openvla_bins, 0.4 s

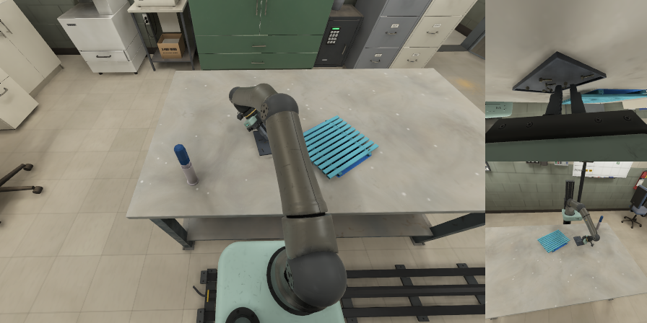R 119 -120 879, 63 73 28, 57 -67 48, 13. Base. Camera 674, 0 -57 -82

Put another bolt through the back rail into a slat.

128 130 131 128 128 128 30 128 128 128
